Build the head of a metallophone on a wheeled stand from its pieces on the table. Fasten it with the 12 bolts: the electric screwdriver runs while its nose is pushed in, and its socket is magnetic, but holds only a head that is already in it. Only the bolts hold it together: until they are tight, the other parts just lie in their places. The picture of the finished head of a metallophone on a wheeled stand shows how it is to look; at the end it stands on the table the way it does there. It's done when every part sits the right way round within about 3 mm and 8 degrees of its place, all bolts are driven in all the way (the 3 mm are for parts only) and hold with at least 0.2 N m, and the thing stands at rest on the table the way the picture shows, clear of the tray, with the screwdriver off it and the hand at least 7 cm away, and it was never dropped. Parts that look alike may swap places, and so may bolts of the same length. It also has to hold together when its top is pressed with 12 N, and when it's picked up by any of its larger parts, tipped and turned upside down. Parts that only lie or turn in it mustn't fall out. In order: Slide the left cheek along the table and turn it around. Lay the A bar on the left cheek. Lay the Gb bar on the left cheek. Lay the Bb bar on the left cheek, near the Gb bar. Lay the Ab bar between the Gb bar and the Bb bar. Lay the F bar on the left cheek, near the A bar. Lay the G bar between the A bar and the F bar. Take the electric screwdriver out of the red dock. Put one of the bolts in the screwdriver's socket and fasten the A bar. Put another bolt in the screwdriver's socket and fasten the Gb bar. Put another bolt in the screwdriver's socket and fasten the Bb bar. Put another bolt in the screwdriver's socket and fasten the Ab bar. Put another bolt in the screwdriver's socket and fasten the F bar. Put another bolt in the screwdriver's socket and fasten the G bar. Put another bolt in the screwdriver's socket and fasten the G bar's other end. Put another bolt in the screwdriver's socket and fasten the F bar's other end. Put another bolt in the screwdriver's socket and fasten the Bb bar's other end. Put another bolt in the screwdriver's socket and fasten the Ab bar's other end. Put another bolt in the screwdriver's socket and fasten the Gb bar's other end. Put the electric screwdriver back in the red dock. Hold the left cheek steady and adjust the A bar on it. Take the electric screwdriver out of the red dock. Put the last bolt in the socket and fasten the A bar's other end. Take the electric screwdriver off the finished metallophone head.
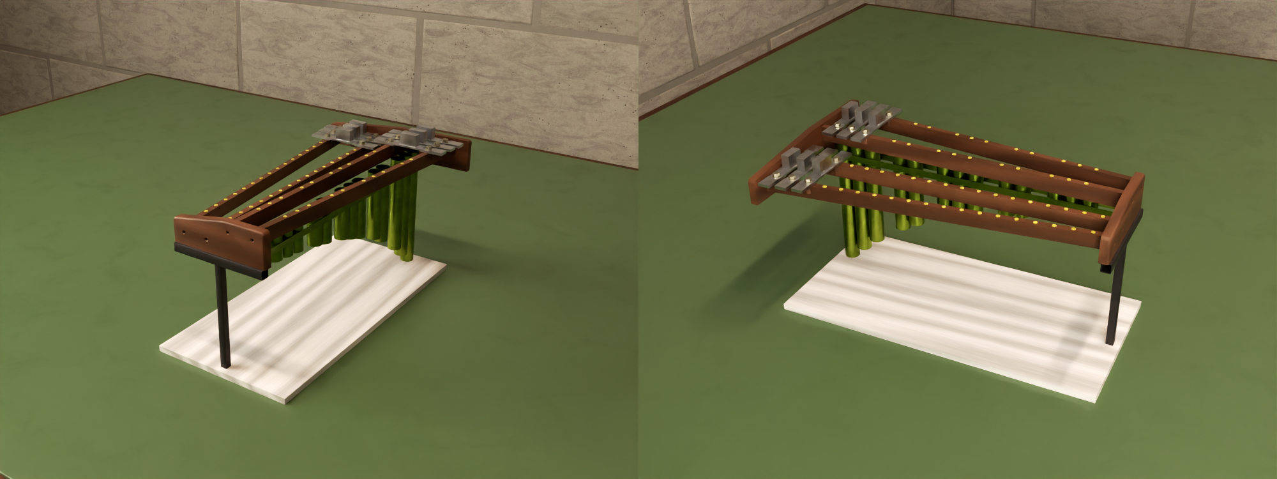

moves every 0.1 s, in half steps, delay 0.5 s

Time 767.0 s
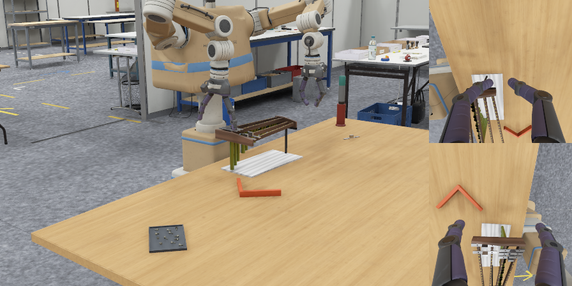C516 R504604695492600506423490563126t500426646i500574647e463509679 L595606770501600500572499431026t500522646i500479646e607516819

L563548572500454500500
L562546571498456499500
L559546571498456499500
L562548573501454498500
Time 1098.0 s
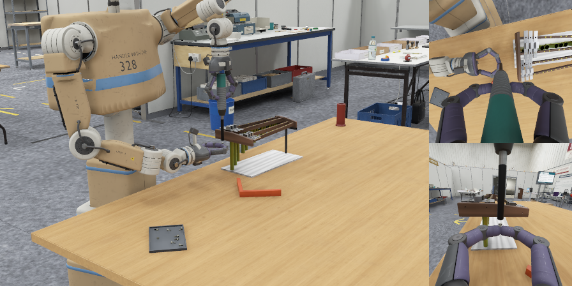C516 R509628702575499566566499425000t500493629i500506630e405606646 L509589702500600500576500565023t500522630i500481630e511499753

hold
hold
hold
hold
hold
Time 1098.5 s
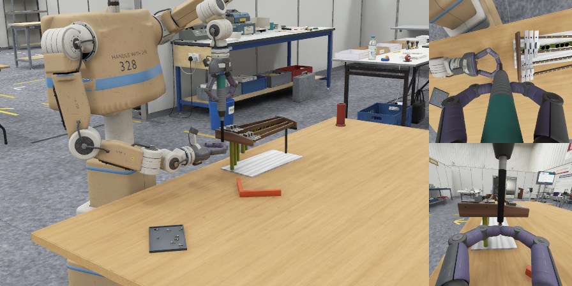C516 R509627702575499566566499425000t500493629i500506630e405606646 L509589702500600500576500565023t500522630i500481630e511500753

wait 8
L497498500
L497500500
L497502500
L497500500500510500500
L497498500500524500500
L497496500500536500500
L497496500500540500500
L499496502500540500500e492490497
L499498502500540500500
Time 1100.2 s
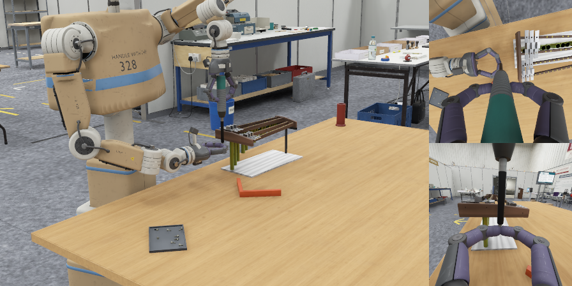C516 R509628702575499566566500425000t500493629i500506630e405606646 L509590702500600500576500564023t500522630i500481630e511500753

L498496503500540500500
L496496502500540500500
L497498500498540499500
L497498500498540499500
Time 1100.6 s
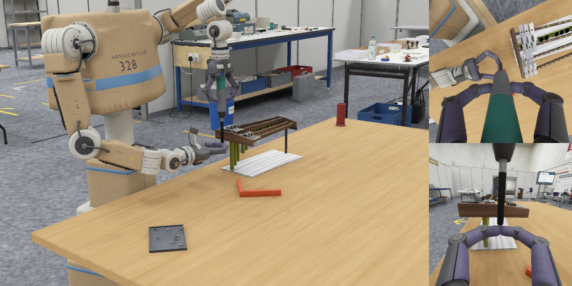C516 R509628702575499566566499425000t500493629i500506630e405606646 L508590701500600500590500543023t500522630i500481630e510499752

L499496502500540500500
L499496502500540500500
L497496500500540500500
L496496502501540498500
